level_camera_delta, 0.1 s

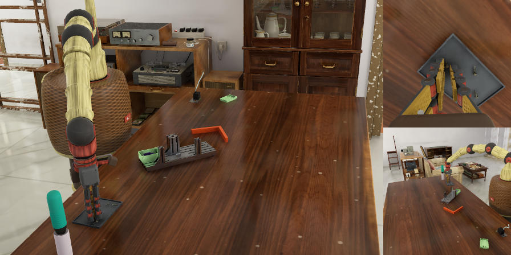R -337 787 1203, 0 100 0, -43 0 90, 10. Base. Camera 809, -2 39 92, 100 4 0

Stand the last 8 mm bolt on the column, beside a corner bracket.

R500500501500500500495 B500500500
